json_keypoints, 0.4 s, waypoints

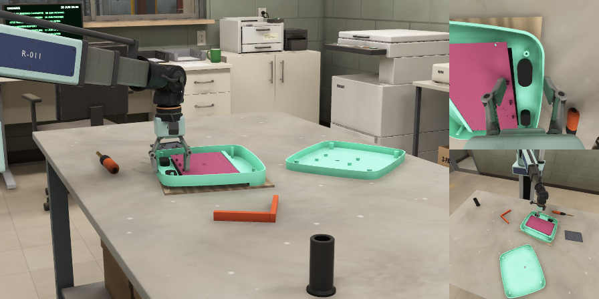R 586 290 41, 0 0 -100, -98 19 0, 69. Base. Camera 56 -1239 473, 40 89 -23, 91 -41 -1
{"arm": {"points": [585.7, 290.3, 161.3, 629.5, 281.6, 41.4, 542.5, 298.1, 41.1]}, "base": [0.0, 0.0, 0.000]}

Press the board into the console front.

{"arm": {"points": [585.8, 290.4, 160.3, 610.0, 285.2, 40.3, 562.1, 294.4, 40.2]}, "base": [0.0, 0.1, 0.000]}
